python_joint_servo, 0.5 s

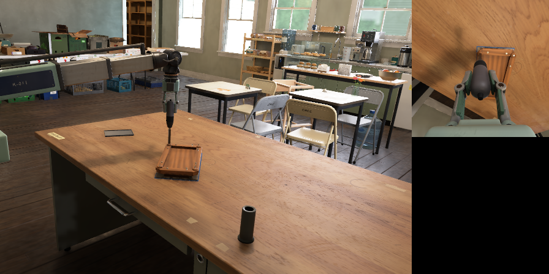R joints 9 97 163 163 0 -97 123, 817 -126 211, 0 -1 -100, 74 -67 0, 34. Torso joints 610. Base. Camera -147 -1303 578, 68 66 -31, 71 -70 6
arm.servo_j([0.161, 1.696, 0.163, 0.163, -0.005, -1.701, 2.139])
arm.gripper.move(0.034)
torso.move(0.610)
base.move(0.000, 0.000, 0.000)

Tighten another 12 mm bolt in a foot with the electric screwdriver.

arm.servo_j([0.162, 1.684, 0.163, 0.163, 0.002, -1.692, 2.139])
arm.gripper.move(0.024)
